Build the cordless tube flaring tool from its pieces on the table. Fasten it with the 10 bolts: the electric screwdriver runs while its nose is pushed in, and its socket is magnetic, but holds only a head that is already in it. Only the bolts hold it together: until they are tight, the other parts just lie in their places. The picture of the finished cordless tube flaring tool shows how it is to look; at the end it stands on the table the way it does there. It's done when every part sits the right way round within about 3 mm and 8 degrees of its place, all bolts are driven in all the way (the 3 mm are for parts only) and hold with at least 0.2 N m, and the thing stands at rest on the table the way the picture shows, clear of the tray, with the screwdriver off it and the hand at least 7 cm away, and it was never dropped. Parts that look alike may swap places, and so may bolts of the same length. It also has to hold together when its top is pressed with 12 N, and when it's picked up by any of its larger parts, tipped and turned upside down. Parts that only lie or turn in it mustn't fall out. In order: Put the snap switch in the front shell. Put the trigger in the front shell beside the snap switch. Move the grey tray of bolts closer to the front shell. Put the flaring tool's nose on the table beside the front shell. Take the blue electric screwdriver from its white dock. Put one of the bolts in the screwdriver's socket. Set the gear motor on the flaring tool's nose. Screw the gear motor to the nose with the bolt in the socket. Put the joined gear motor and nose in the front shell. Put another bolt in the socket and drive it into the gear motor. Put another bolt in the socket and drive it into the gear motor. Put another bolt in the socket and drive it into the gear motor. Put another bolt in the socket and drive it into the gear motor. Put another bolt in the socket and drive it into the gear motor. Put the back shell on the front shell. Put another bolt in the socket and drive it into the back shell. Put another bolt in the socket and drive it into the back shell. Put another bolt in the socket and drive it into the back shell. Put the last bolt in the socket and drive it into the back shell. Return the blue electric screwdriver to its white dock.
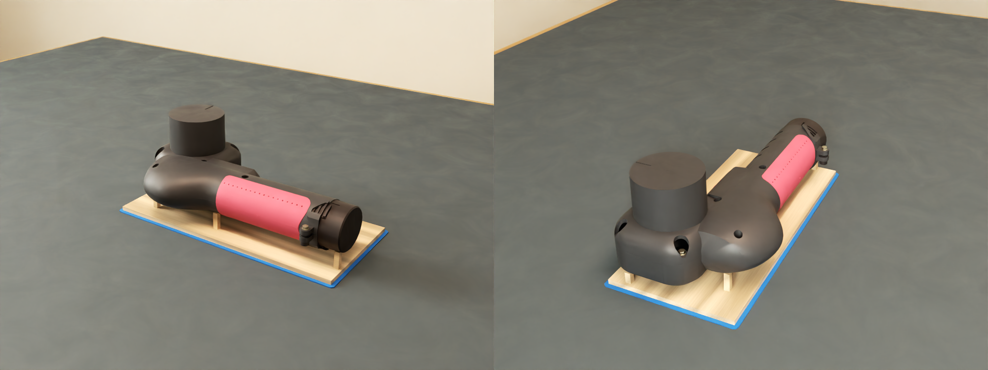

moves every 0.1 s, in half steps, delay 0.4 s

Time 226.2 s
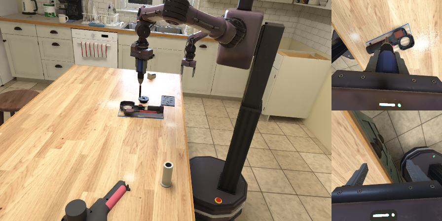C529 R559664698500600499594500466081e621551693 L476610546500600500411500545032e512522484

R463490407500442500500
R465492407500442500491
R465492409500442500500
R463492407500442500491
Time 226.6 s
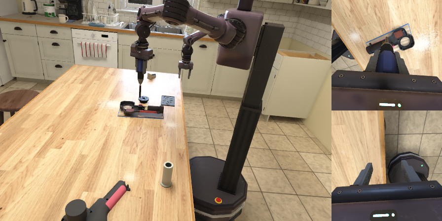C529 R551663680500600499600500504065e613552693 L476610546500600500411500545032e512523484

R463494409500444500500
R464494411500444500492e421500465
R463492409498442500500
R463492409498442500491
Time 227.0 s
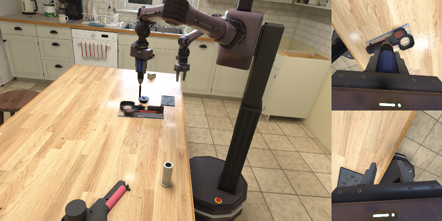C529 R542661657500600500585500552040e599553690 L476610546500600500411500545032e512523484

R465494409500442500500
R466492411500444502492
R468492414498448500500e433496441
R475494427498456500497
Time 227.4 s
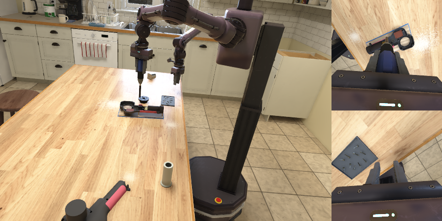C529 R533660636501600499554500584023e582554683 L476610546500600500411500545032e512522484

R483494450500470500500
R491496473500482502500
R498498490
hold
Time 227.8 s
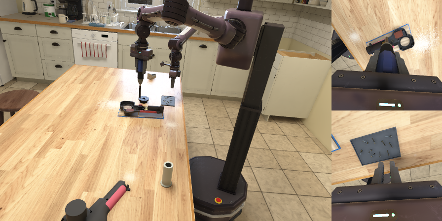C529 R526659617501600499515500599010e566554671 L476610546500600500411500545032e512523484

hold
hold
hold
hold
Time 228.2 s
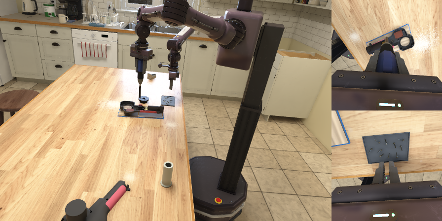C529 R523658611500600500503500600010e561553665 L476610546500600500411500545032e512523484

hold
hold
hold
hold
hold
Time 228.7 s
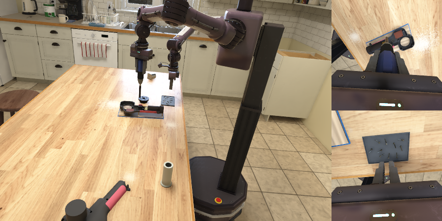C529 R523658611500600500503500600010e561553665 L476610546500600500411500545032e512523484

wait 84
R503502504500496500500
R503508516500490500500
R503518530500482500503
R503530548500470500503
R502540555500466500503
R501550542498474500503
R501552526498484500503
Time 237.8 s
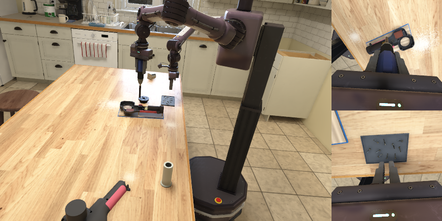C529 R523660614500600500498500600010e561553665 L476610546500600500411500545032e512523484

R500542512500492502496
R502528502
R502514500
R502502500500500500500
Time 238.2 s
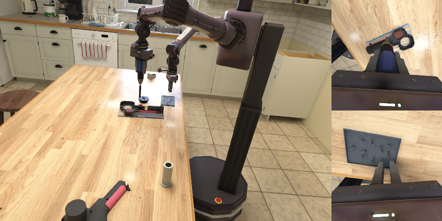C529 R523670624501600499477501597013e564555668 L476610546500600500411500545032e512523484

hold
hold
hold
hold
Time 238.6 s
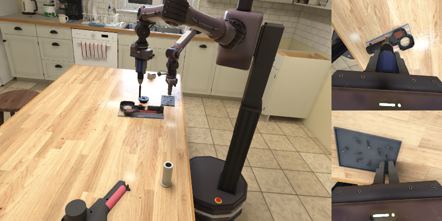C529 R523675624500600500475500597007e564559667 L476610546500600500411500545032e512523484

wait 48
R504500501
R504508501500502500500
R504518499500504500500
R502522500
R502522502500502500500
R502518502
R504514499
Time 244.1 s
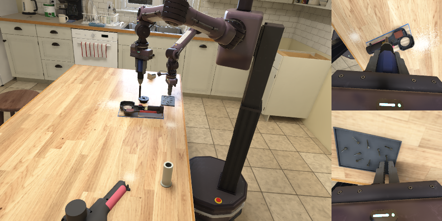C529 R523676624501600500475500597007e563560666 L476610546500600500411500545032e512523484

R504508501
hold
hold
R502502502500500500492
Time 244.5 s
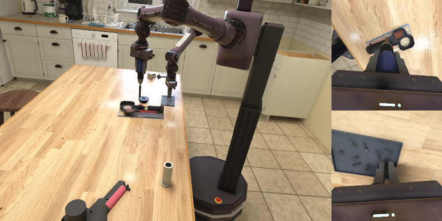C529 R523681624501600500477500597007e563563665 L476610546500600500411500545032e512523484

hold
hold
hold
hold
hold
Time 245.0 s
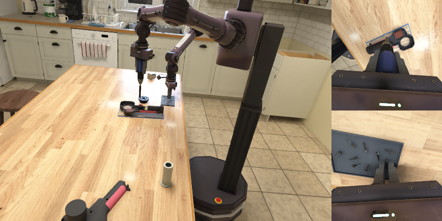C529 R523681624501600500477500597007e563563665 L476610546500600500411500545032e512523484

hold
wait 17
R504492499 L505496507502508500500e496490511
R506476499 L509496517504522497500e497480517
R497460492491496508500 L515498528506542497500
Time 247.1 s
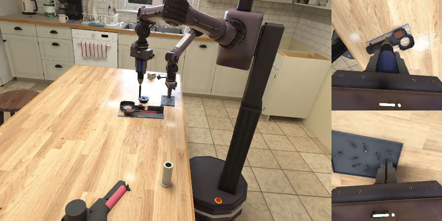C529 R523681624501600500477500597002e563563665 L476610546500600500411500545032e512523484

R484452480477486518500 L522500541509562496500e494490523
R472456468465478531500 L526498552514574498500
R467472461456474538500 L524498557516582499500
R464478458455472545500 L527498560516586499500
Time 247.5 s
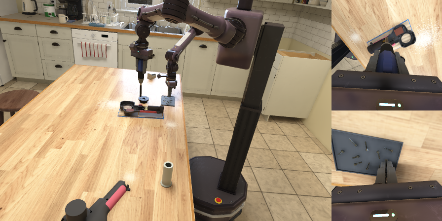C529 R523678624500600499477501597002e563561665 L477610548501600502417500556032e512520485

R462478456456472550500 L525498561518586501500
R462476456459474554500 L525500559521586504500
R464474458461478556500 L524500555523584506500
R464472458462480558500 L523504551521578506500
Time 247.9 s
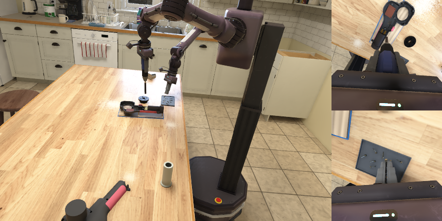C529 R516670616479593471458519589002e573558676 L482611560507599510462493592032e511519489

R464472460462482560500 L520512543518566507500
R467470461464486561500 L513520528513542504500
R468472459466488561500 L506524511506516501500
R465480453474492549500 L502516500
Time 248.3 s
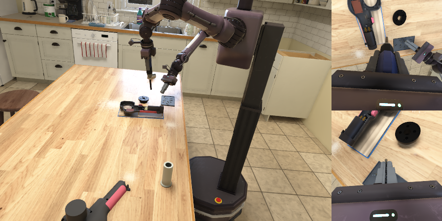C529 R507665607455566440434521572002e584565681 L486611573514597519526478594032e509519494

R462492446484498533500
R466498447493500516500
R475502460497500505500
R484502478
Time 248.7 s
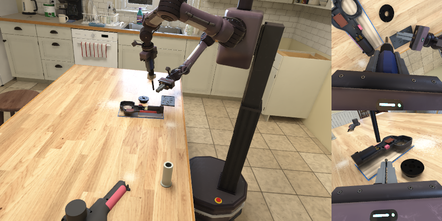C529 R499659598443525422420506560002e586581675 L488617579517596522550472582032e508521498

hold
hold
R504498499
L504498499500502500500
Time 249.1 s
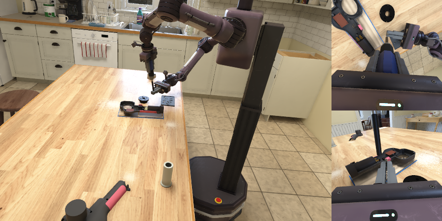C529 R492659588441513420420500559002e582591664 L488617578517596523550472582032e508521498

hold
L502496500
hold
hold
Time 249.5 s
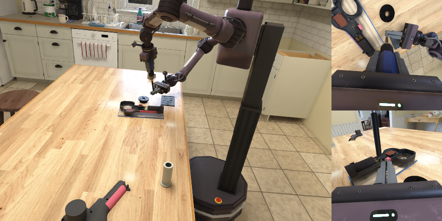C529 R492659588441514420420501560002e582591663 L488617578517596523550472582032e508521498

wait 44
L498498502
L491502506
L487506506
L489508506
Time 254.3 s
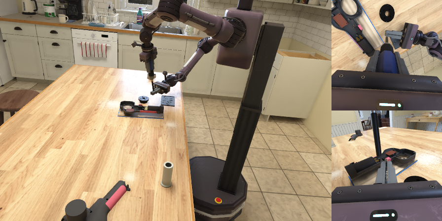C529 R492659588441514420420501560002e582591663 L488617578517596522550472582032e508521499

L496508503e497500519
R504496499 L502506500
hold
R502496500 L502500502
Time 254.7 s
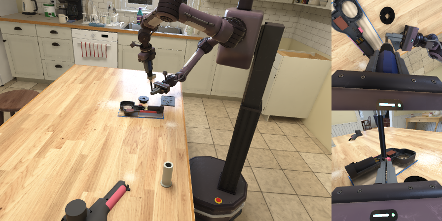C529 R492659588441514420420501560002e582591663 L486618580517596522550472582032e507522501

L502500502
L506500501
hold
L504500501
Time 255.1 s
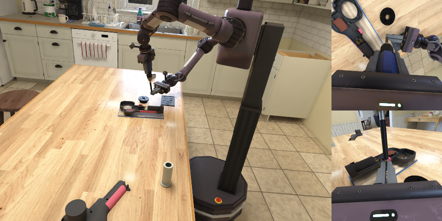C529 R492659588441514420420501560002e582591663 L485620580517596522550472582032e507522502

L505500503
L507500503
L506500501
hold
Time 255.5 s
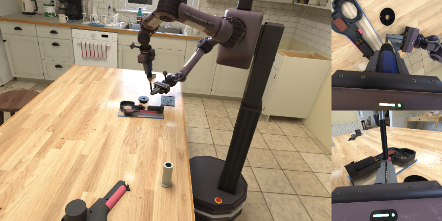C529 R492660588441514420420501560002e582591663 L486620580517596522550472582032e507522502

L507498507496500503500
L513494516489500508500
L518492523481486509500
L519494525479458508500
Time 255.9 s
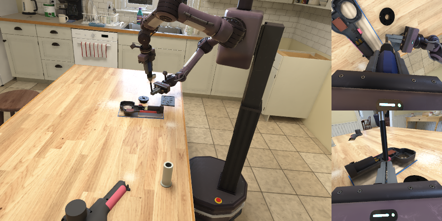C529 R492659588441514420420501560002e582591663 L486620581516596522550472582032e507522503

L518496523479438508500
L520498519479430510500
L517498515483428509500
L509498506492428503500e499512527
